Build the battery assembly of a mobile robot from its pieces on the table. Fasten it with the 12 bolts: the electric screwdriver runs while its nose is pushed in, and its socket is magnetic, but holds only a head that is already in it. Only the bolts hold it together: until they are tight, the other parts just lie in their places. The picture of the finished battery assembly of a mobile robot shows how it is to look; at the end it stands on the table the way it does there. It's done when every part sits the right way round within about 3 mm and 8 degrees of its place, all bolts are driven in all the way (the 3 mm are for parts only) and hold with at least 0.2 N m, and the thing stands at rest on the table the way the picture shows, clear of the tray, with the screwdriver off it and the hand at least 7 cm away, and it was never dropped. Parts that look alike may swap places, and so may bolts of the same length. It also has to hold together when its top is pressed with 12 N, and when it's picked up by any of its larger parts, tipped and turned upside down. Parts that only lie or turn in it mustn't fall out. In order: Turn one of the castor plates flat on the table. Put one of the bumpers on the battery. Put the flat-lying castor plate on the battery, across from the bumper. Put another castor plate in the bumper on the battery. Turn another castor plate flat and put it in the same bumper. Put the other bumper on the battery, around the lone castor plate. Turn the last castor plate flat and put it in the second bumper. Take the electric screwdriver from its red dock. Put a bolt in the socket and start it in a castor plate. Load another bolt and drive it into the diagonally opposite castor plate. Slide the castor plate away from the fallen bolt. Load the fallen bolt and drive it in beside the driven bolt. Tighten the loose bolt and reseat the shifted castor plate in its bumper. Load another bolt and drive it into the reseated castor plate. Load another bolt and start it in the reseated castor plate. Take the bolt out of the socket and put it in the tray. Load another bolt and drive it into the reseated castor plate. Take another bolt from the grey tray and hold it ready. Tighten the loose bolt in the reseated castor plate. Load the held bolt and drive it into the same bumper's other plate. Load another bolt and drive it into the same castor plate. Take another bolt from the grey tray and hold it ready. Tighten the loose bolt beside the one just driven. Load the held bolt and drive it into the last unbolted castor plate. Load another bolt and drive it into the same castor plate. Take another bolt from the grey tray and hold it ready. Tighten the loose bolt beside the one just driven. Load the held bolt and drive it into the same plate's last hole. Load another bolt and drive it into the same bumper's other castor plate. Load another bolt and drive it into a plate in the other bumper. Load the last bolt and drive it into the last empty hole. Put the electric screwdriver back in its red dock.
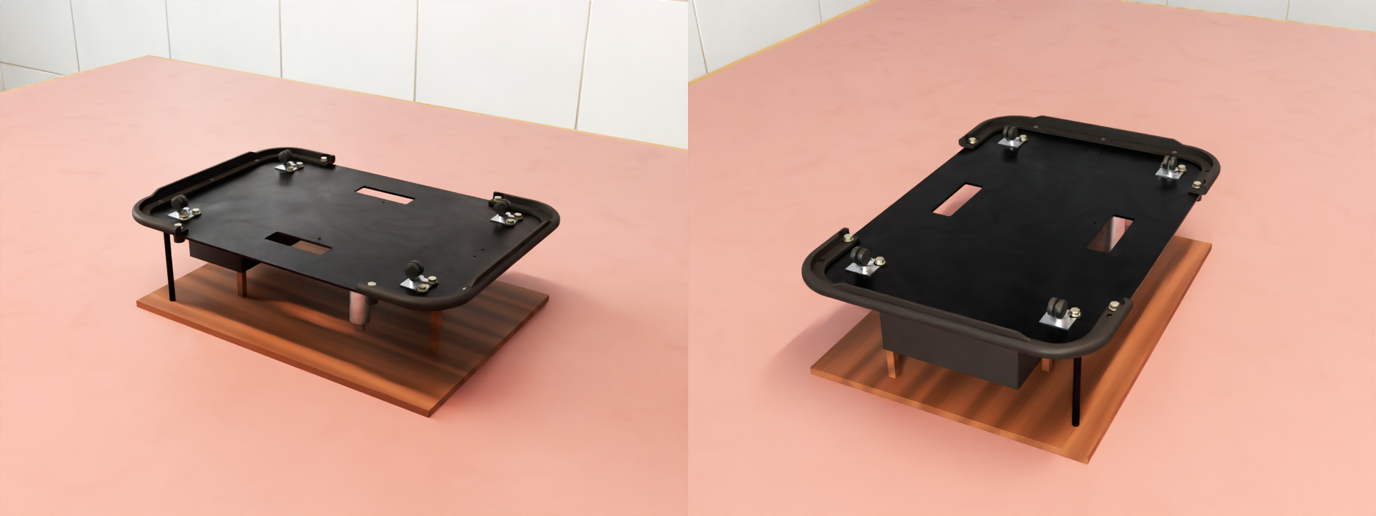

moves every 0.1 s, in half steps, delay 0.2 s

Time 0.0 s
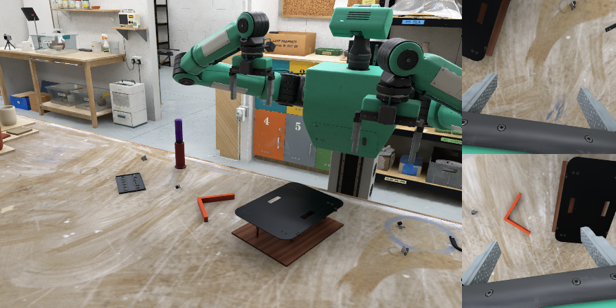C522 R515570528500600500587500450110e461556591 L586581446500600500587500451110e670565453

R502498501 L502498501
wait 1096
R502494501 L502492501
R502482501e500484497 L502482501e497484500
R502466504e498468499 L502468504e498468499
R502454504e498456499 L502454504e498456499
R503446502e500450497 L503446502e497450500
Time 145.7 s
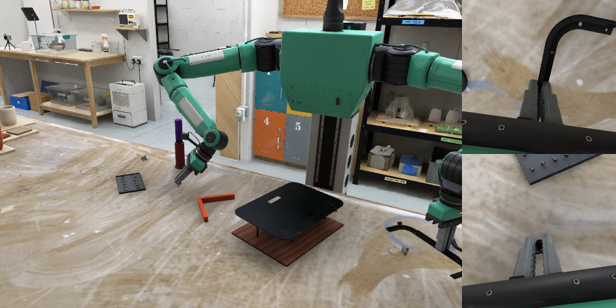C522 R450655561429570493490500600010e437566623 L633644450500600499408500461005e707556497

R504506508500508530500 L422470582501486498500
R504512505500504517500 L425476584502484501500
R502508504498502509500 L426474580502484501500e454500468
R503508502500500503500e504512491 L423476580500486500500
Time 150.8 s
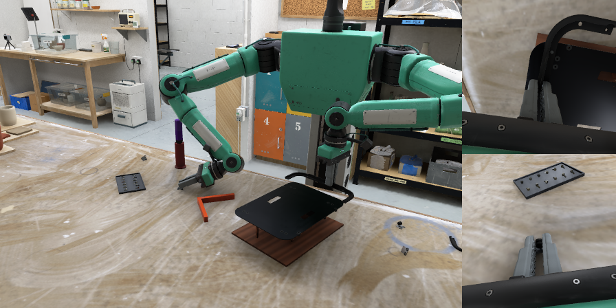C522 R452659561409541499499500600010e444579606 L577630508500600500429500430005e663559477

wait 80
R502500501500500500512
hold
hold
hold
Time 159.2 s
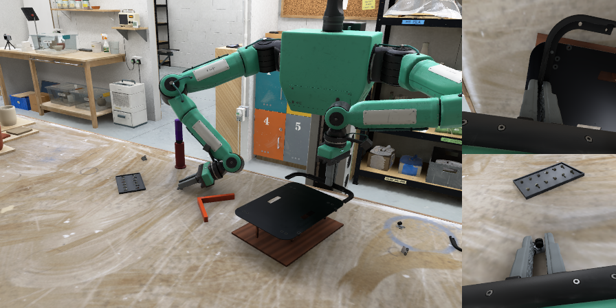C522 R452659562409541499499500600022e444579606 L577630508500600500429500430005e663559477

R500496500
R500492500 L499502504
R500486500500498497500 L497506510
R501478498501494496500 L497512518
R500470497502488491504 L498518523
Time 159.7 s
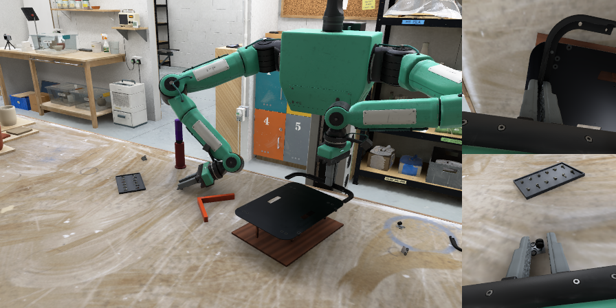C522 R452658561409541499499500600022e444579606 L577630509500600500429500430005e663559477

R498460496502478484500 L498522526
R501450496504470478500 L498524526501500498500
R504444498507464473500 L498522526
R505442496510458470500e474416593 L497520525e478510499
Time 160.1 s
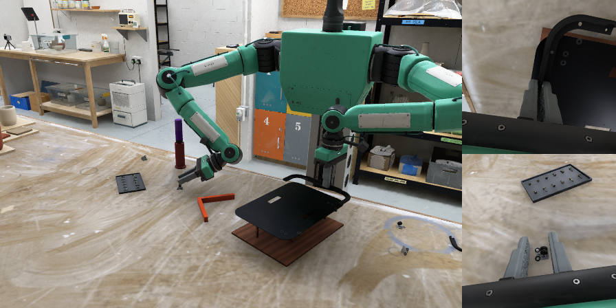C522 R452652560412548491490499599026e441572612 L576634513500600500429500430005e660562476

R506440495512452467500e483424614 L497518520
R508442493515450466500e494446632 L498514513
R508446496518450469500e504466630 L498510509
R504456498520450470500e511478610 L499506504
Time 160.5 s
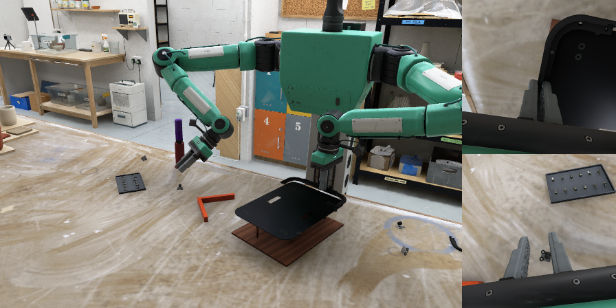C522 R453640559431567471459498591026e435555632 L575639518500600501429501430005e656565476

R503476502523450472500 L504506501
R499492504526452475500 L504500498500500500514
R499514504529452477500 L503500500500500500506
R501536506530450480500
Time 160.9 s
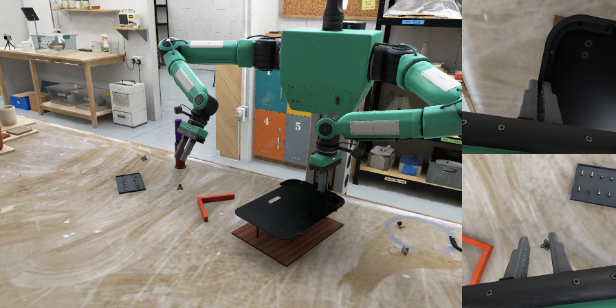C522 R454631559462584462428498569026e437550657 L575641519501600501429501430005e655566476

R500552507532450484500 L502500501
R498558509534452488500e490508450 L502500501
R501556508533454489500 L500502500
R503552510529458491500 L498502499
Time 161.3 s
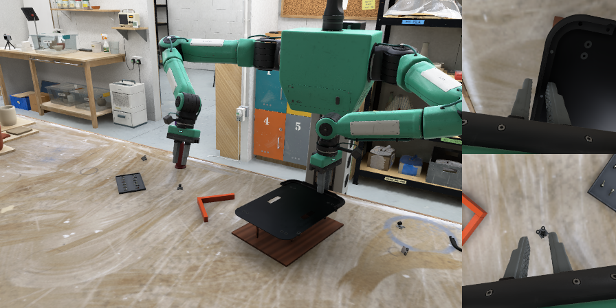C522 R453638560487596474408498538026e437548656 L575641519501600501429501430018e655566476

R501540508525466493500 L497502500
R500530507520474497500
R499518504513482500500 L503502502
R499510504507490500500 L505502504
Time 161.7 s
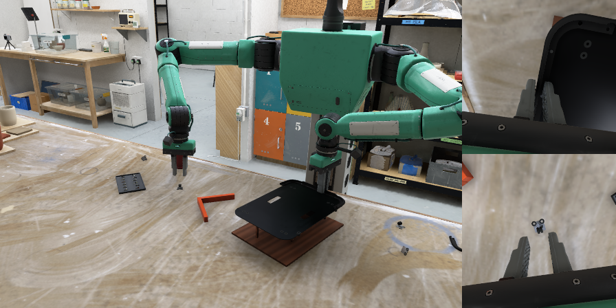C522 R453650562499600494400500508026e435550645 L574641519501600501429501430011e654566476

R500504503 L505502504
hold
L502502501
hold
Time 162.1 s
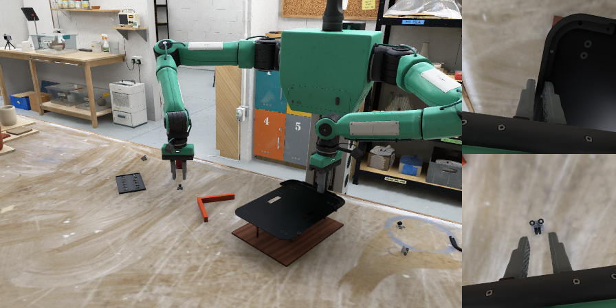C522 R453653562500600500400500499026e435551641 L575641519500600500429501430012e655566476

L500502500
L502502501
L503502502
L505502504
L508502503
L506502502
L503502500
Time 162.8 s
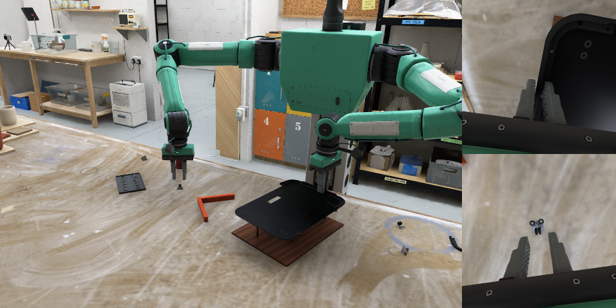C522 R453653562500600500400500500026e435551641 L575641519500600500429501430012e655566476

L500502497
hold
L501502498
L504500501
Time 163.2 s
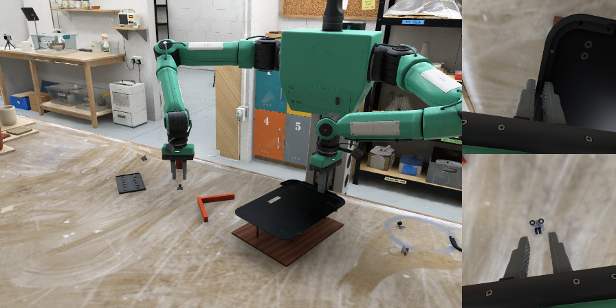C522 R453653562500600500400500500026e435551641 L575641519501600501429501430011e655566476

L505500504
L505500504
hold
L500500500
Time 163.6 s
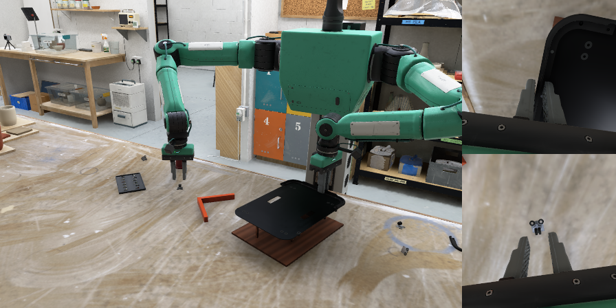C522 R453653562500600500400500500026e435551641 L575641519501600500429501430012e655566476

L498500499
hold
hold
hold
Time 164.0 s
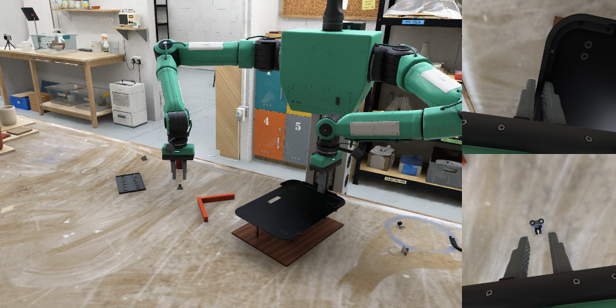C522 R453653562500600500400500500026e435551641 L575641519501600501429501430011e655566476

L502498501
L502496501
L502494501
hold
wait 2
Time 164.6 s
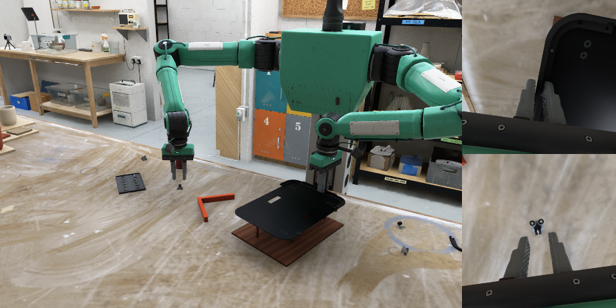C522 R453653562500600500400500500026e435551641 L575641519501600501429501430011e655566476

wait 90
R503502502 L503502500
R505508504 L504504501
R503514502500498500500 L503504500
R503520502
R502522501500498500500
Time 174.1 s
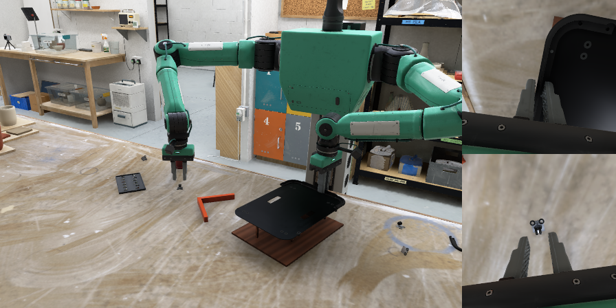C522 R453654562500600500400500499026e435551640 L575641519501600501429501430011e655566476

R503520500
R503514500 L502500501
R502508501 L503500502
R502504501
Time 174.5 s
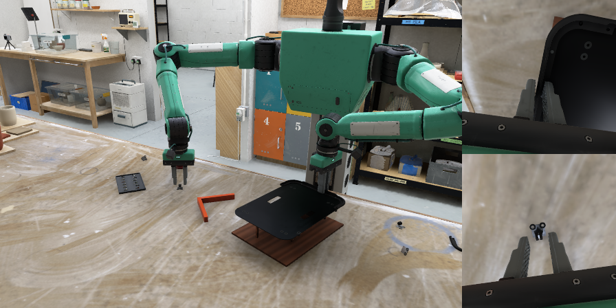C522 R453659562500600500400500498026e435553638 L575641519501600501429501430011e655566477

R502500501500500500481
L500500500
L498500499
hold
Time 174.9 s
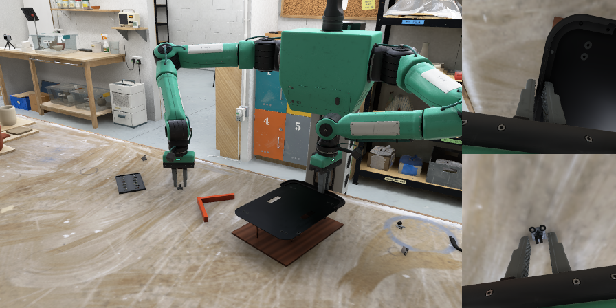C522 R453660562500600500400500498014e435554638 L575641519501600500429501430012e655567477

hold
L502500501
hold
L503498502
L502494504
L503494502
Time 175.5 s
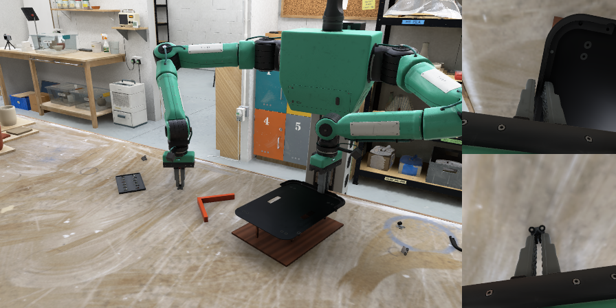C522 R453660562500600500400500498008e435554638 L575641518501600501429501430011e655567476

hold
hold
hold
hold
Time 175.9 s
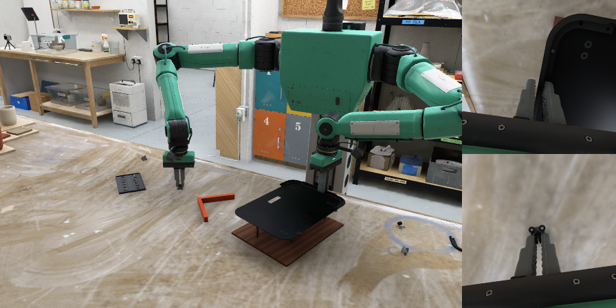C522 R453660562500600500400500498008e435554638 L575641519501600501429501430011e655566476

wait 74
L500500503
L499500502500500500495
hold
hold
hold
hold
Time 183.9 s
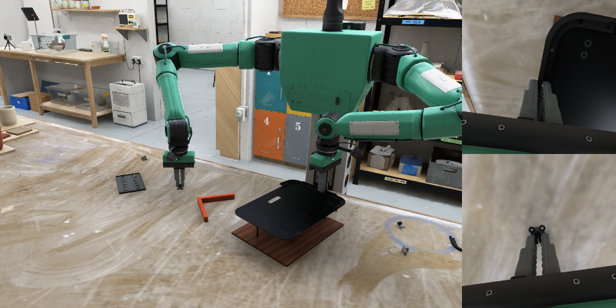C522 R453660562500600500400500498008e435554638 L575641519501600501429501430005e655566476

L502494501
L503490500
L503488500
L504490501
hold
L502498501
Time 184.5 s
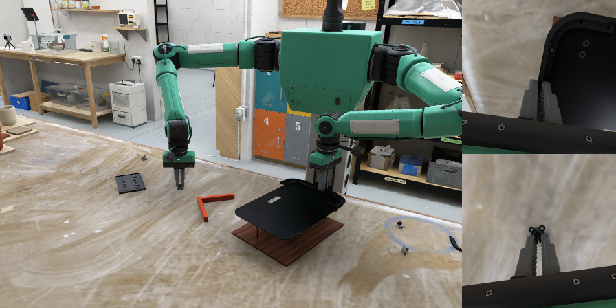C522 R453660562500600500400500498008e435554638 L575639519501600501429501430005e655566476

hold
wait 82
L502500501501500498500
L502502501502500497500
L502502501505500496500
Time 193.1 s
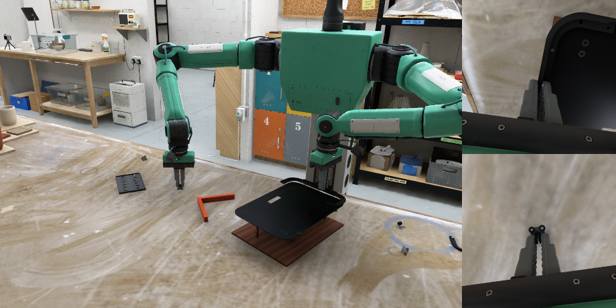C522 R453660562500600500400500498008e435554638 L575639519501600501429501430005e655565476

L500502503506500495500
L500504503
L500508500501500498500
L503506500
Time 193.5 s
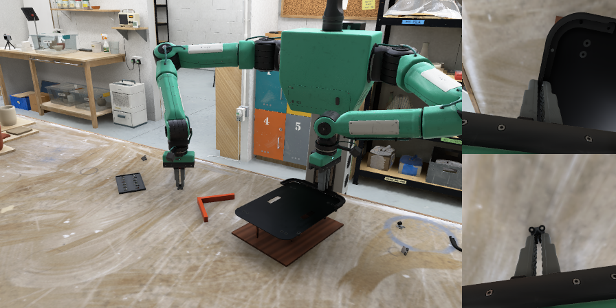C522 R453660562500600500400500498008e435554638 L575639519504600504429506430005e654566476

L503504500500500500506
hold
hold
hold
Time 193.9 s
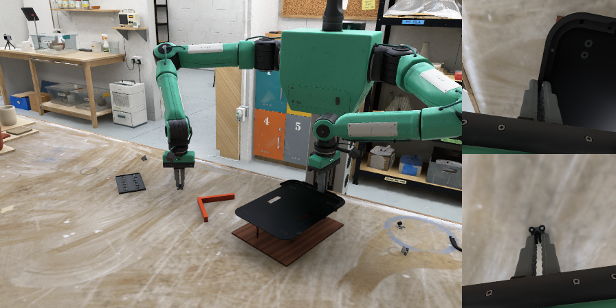C522 R453660563500600500400500498008e435554638 L574641519505600505429507430006e654567476

hold
L502500501
L502502501
L500504500
L497504500
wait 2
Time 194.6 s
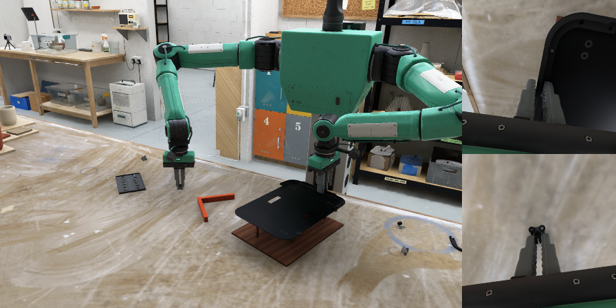C522 R453660563500600500400500498008e435554638 L574641519505600505429507430011e654567476

L500504503
R502498501 L504504505
hold
hold
L503502502
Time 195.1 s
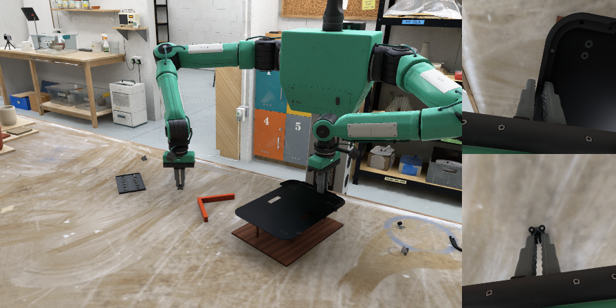C522 R453660562500600500400500498008e435554638 L574641519505600504429507430011e653567476

L500502500
hold
L499502502
L500502503e494496498
Re500496493 L502502504
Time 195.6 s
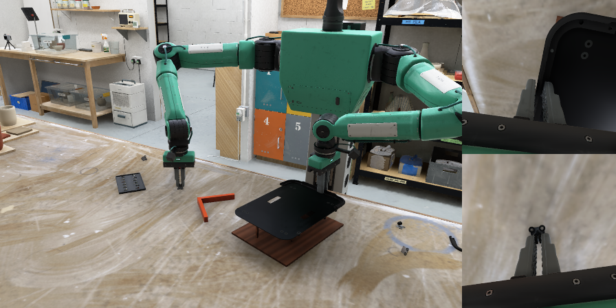C522 R453660563500600500400500498008e435554638 L574641519505600505429507430011e653567476

L504502505
L505502504
L504502501
L501502498
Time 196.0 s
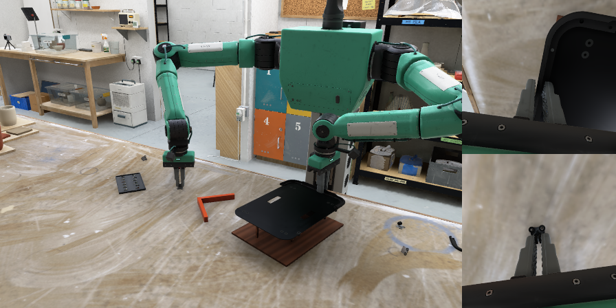C522 R453660563500600500400500498008e435553638 L574641519505600505429507430012e653565476

L500502497
hold
L501502498
L504504501
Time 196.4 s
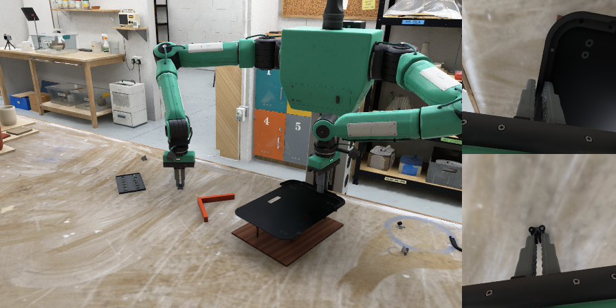C522 R453660563500600500400500498008e435553638 L574641519505600505429507430011e653565476

hold
hold
hold
L501504498
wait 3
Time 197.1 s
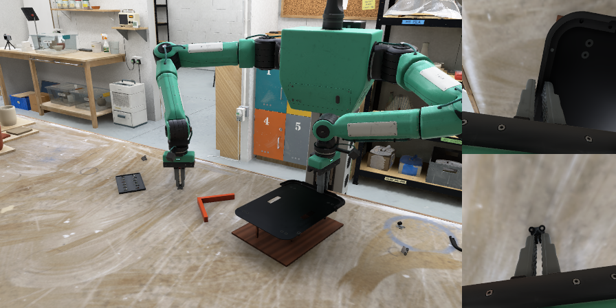C522 R453660563500600500400500498008e435553638 L574641519505600505429507430011e653565476

L503504500
L503500502
L503498502
L502496501
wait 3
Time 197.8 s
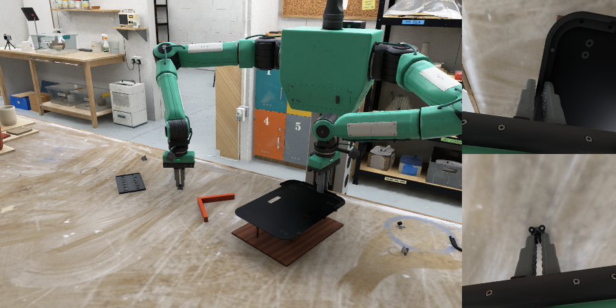C522 R453660562500600500400500498008e435553638 L574641519505600505429507430011e653565476

L503498500
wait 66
L500500503500500500495
hold
hold
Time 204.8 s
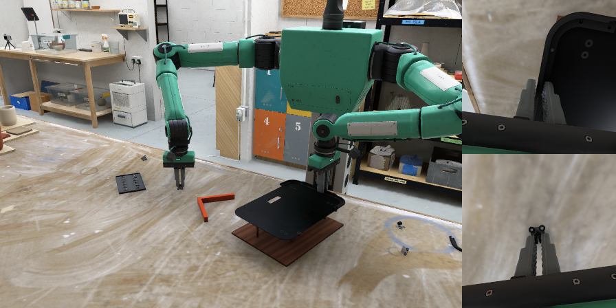C522 R453660563500600500400500498008e435553638 L574641519505600505429507430011e653565476

L500498503
L500494503
L502490501
L503490500
L504492501
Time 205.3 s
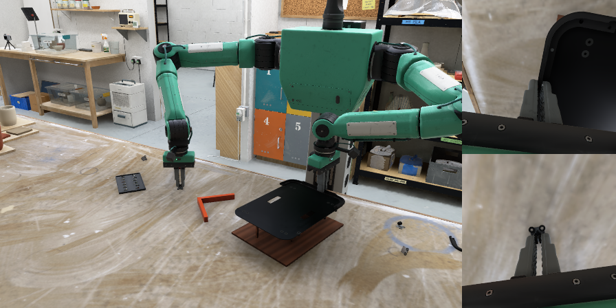C522 R453660562500600500400500498008e435553638 L574640519505600505429507430005e653565476

hold
L502498501
hold
hold
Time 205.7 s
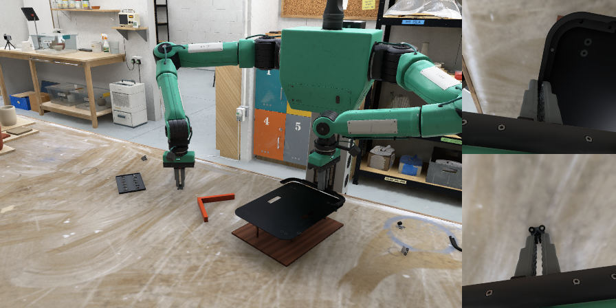C522 R453660563500600500400500498008e435553638 L574639519505600505429507430005e653564476

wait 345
L503500500
L504502498501500498500
L504504498
L503506500
L500506500
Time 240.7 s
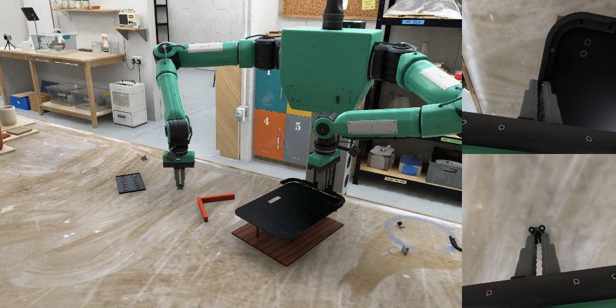C522 R453660563500600500400500498008e435553638 L574639519506600505429508430005e653564476

L500504500
L502500501500500500506
L503500502
hold
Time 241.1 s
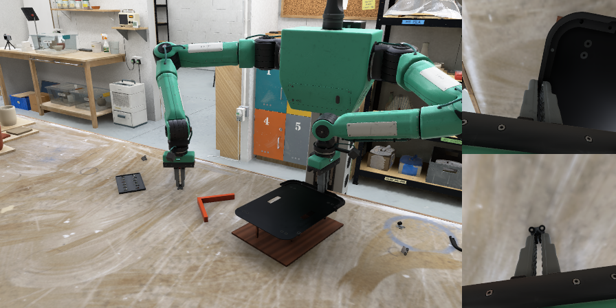C522 R453660563500600500400500498008e435553638 L574641519506600506429508430005e653565476

L502500501
L502502501
L500502500
L498502499
hold
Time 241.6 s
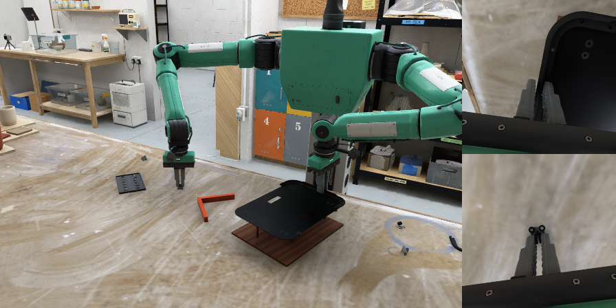C522 R453660563500600500400500498008e435553638 L574641519506600506429508430011e653566476

hold
L500504500
L503504502
hold
hold
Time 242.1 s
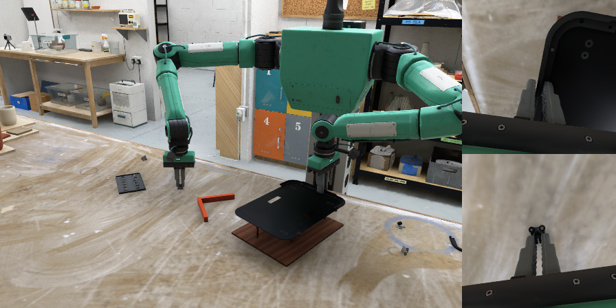C522 R453660563500600500400500498008e435553638 L574641519506600506429508430011e652566476

L503502500
L501504498
L500504497
hold
L501502498
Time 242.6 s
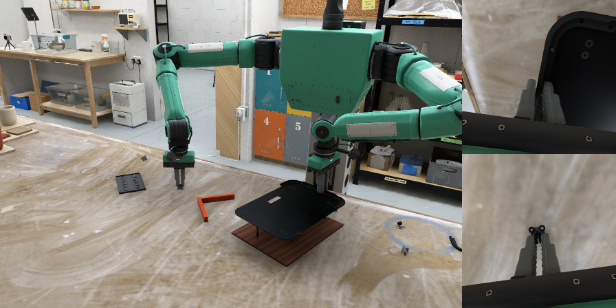C522 R453660563500600500400500498008e435553638 L574641519506600506429508430011e653566476

L503502500
L504502501
hold
L504502498
L501504496
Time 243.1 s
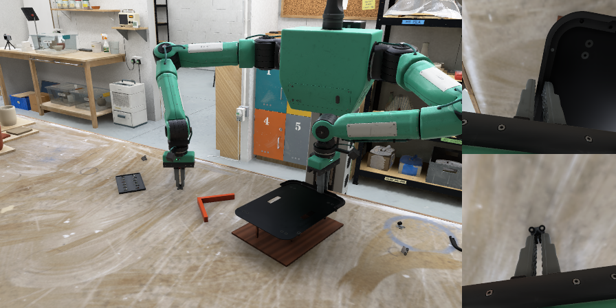C522 R453660563500600500400500498008e435553638 L574641519506600506429508430011e653566476

hold
hold
L502502497
L506502499
hold
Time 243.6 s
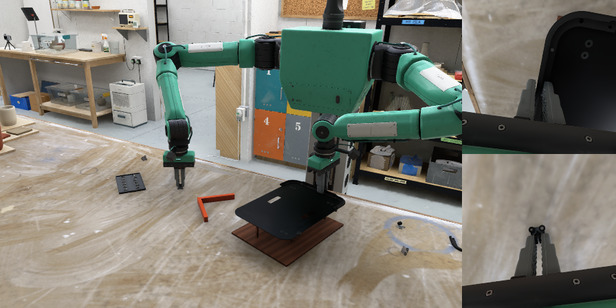C522 R453660563500600500400500498008e435553638 L574641519506600506429508430010e653566476

L504504501
hold
L502504497
hold
hold
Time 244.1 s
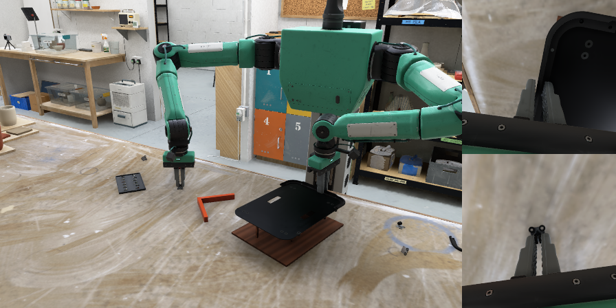C522 R453660563500600500400500498008e435553638 L574641519506600506429508430011e653566476

hold
L503506500
L503504500
L503500500
L503498502
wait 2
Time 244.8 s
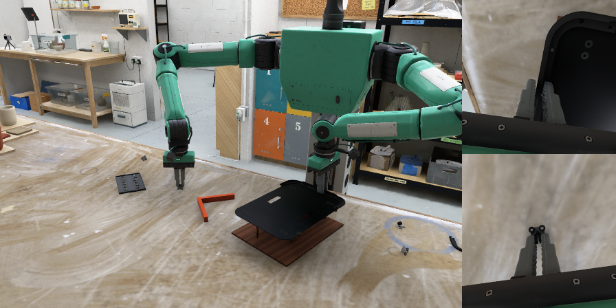C522 R453660563500600500400500498008e435553638 L574641519506600506429508430011e653566476

hold
hold
hold
hold
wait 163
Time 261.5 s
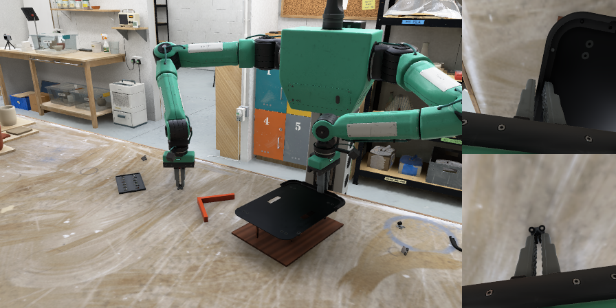C522 R453660563500600500400500498008e435553638 L575641519506600506429508430011e653566476

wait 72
L503500500
L503502500
L503504500
L501504498
hold
hold
L503502500
L505502504
L506502505
hold
L504502501
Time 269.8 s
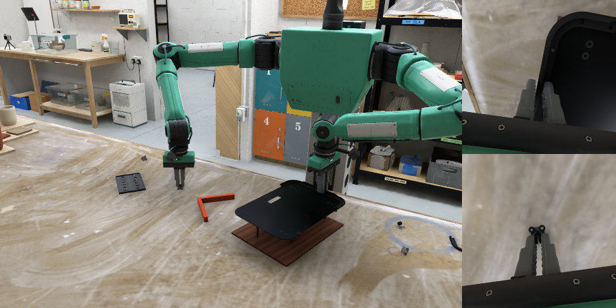C522 R453660563500600500400500498008e435553638 L575641519506600506429508430011e653566476

L503502500
L501502498
hold
L503502500
